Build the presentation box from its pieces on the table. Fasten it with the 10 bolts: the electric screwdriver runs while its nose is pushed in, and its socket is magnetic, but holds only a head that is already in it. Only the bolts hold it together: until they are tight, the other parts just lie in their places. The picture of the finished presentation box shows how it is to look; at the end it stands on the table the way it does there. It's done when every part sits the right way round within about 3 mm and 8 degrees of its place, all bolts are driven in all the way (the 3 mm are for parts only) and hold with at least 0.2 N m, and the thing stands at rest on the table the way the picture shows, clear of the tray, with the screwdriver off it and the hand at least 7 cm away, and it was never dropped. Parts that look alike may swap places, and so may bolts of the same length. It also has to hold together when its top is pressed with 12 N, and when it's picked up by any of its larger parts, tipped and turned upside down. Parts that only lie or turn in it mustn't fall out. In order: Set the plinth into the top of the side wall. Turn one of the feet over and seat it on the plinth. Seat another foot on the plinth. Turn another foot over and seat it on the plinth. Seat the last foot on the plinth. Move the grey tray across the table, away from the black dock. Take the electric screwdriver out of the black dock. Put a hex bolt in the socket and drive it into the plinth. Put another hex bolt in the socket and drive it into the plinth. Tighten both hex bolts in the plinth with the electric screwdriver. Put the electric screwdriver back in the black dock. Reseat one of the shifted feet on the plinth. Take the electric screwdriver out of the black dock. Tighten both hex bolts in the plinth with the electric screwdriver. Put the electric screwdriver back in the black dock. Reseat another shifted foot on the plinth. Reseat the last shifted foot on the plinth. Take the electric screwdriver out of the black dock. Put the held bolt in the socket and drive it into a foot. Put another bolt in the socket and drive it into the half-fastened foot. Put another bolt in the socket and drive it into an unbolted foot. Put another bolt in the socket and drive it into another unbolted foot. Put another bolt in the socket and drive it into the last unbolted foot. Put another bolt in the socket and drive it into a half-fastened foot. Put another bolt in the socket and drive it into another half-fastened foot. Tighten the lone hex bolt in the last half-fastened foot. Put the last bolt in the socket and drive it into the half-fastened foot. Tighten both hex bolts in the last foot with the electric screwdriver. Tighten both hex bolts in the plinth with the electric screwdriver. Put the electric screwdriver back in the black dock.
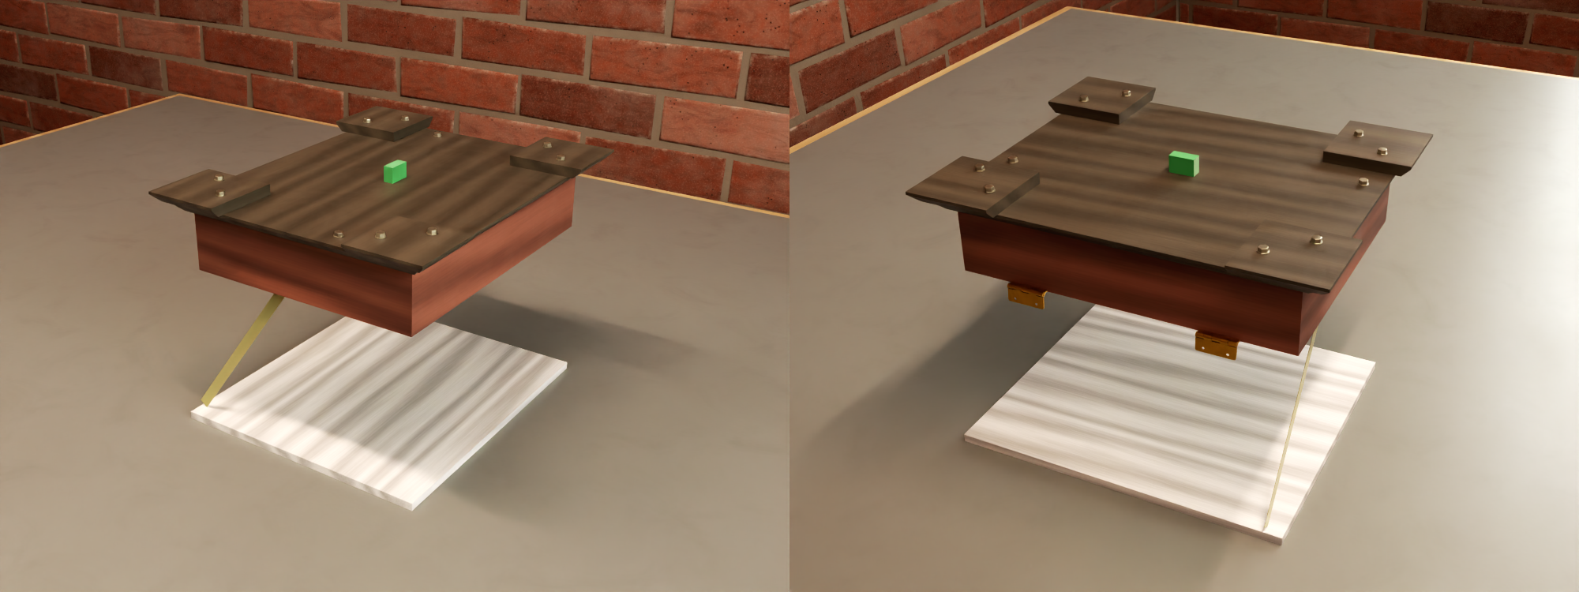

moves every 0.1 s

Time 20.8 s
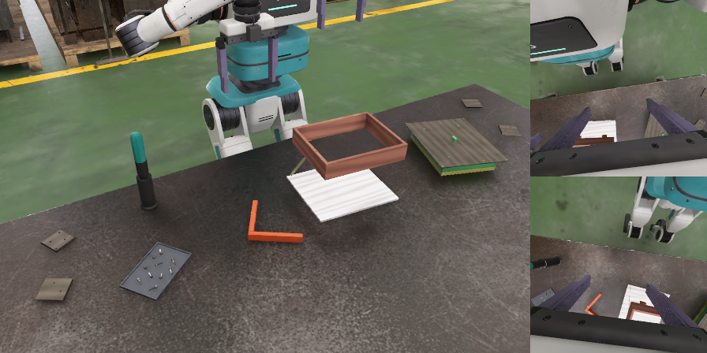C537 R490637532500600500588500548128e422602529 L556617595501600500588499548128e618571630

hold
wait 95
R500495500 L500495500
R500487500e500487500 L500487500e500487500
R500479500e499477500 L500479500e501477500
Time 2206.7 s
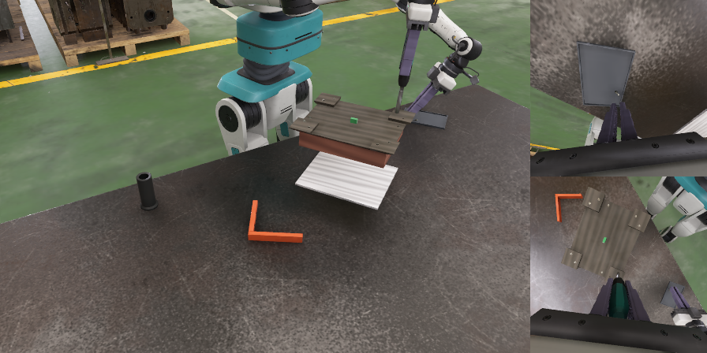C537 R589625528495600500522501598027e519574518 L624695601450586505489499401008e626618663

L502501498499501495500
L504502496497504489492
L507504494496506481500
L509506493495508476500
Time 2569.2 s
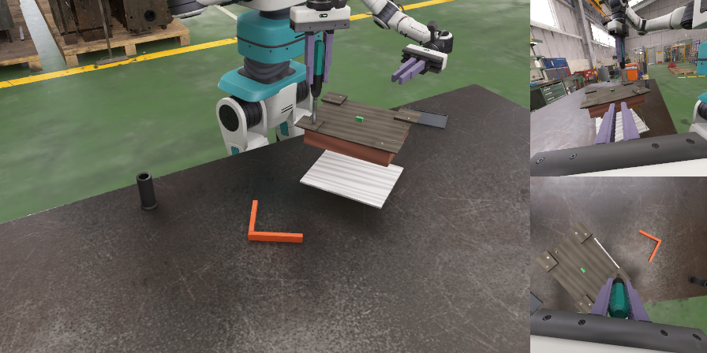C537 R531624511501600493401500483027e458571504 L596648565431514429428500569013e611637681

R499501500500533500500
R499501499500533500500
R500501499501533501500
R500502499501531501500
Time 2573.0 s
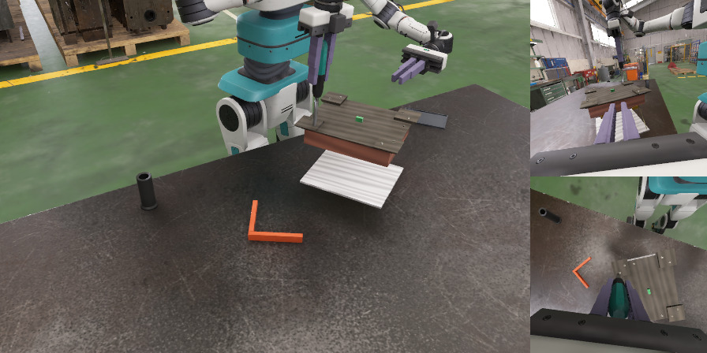C537 R532624511493600500570504571027e464574502 L596648565431514429428500569013e611637681

R501499500504452500500
R500500499503457500500e501501500
R500499500502468500500
R500498501501481500500
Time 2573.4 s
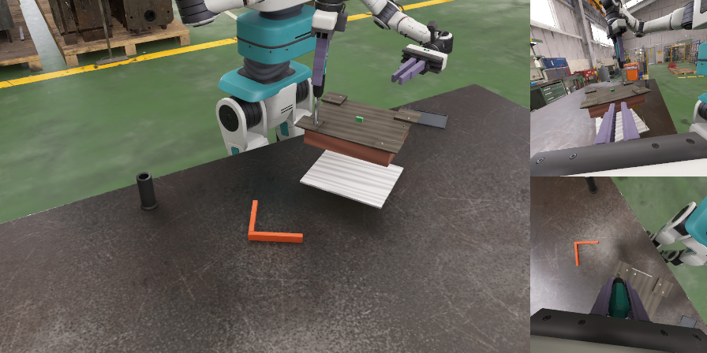C537 R532624511493600501521501598027e464575502 L596648565431514429428500569013e611637682

R500499501501492500500
hold
R500500500500500500500
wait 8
R500500500
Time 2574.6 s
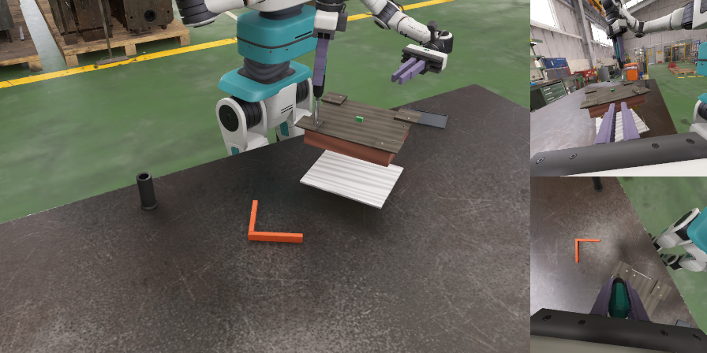C537 R532624511493600501518500598027e464575502 L596648565431514429428500569013e611637682

R499502499
R499502499500508500500
R499501500500522500500
R500501501500531500500
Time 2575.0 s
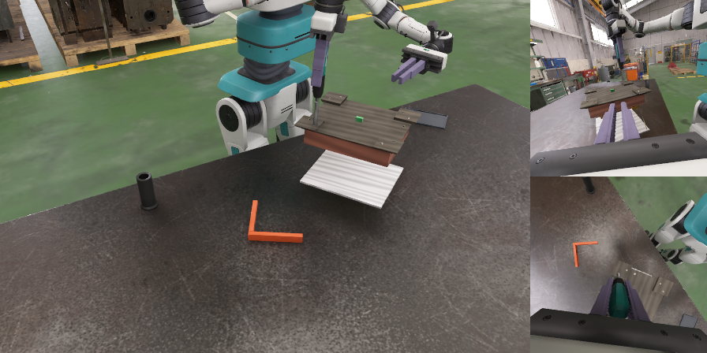C537 R532624511493600502533500594027e464575502 L596648565431514429428500569013e611637682

R500502501500533500500
R500502500500532500500e494498501
R500502500500532499500
R500501500500533499500
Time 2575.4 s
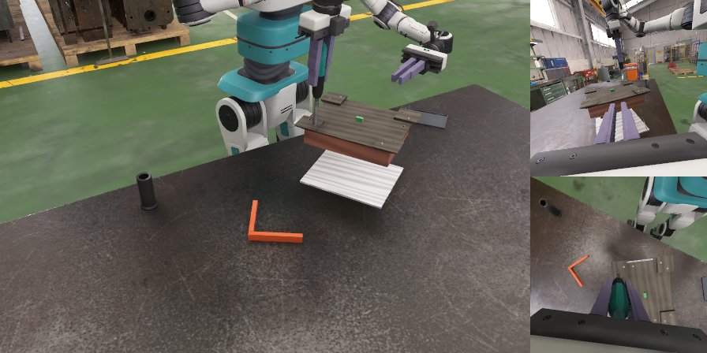C537 R532625511495600505574500567027e462575503 L596648565431514429428500569013e611637682

R500502499500533500500
R500502499500533500500
R500502499500533500500
R500502500500533500500e494498501
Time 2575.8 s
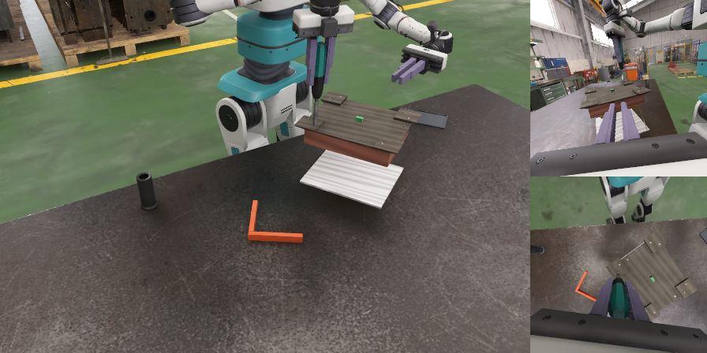C537 R532625510499600506598500522027e460575503 L596648565431514429428500569013e611637682

R500501500500532500500
R500501501500532500500
R500502501501533500500
R499501500501533500500
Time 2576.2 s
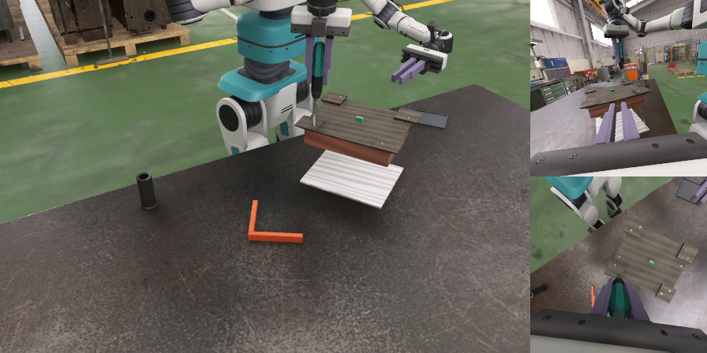C537 R532625510502600506596500472027e458574503 L596648565431514429428500569013e611637681

R499501500500533500500
R499501500500533500500e493497502
R499501499500532500500
R500501499500532500500
